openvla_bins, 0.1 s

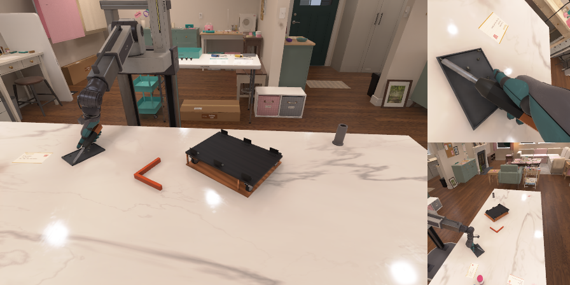R -531 13 1079, 36 81 45, -89 17 42, 0, tips 65 96 79, 21 40 86, 5 32 79, -11 31 74, -28 38 71. Base. Camera 573, -1 -86 -52

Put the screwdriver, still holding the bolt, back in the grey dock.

128 128 128 128 128 128 0 128 128 128 128 128 128 128 128 128 128 128 128 128 128 128 128 128 128
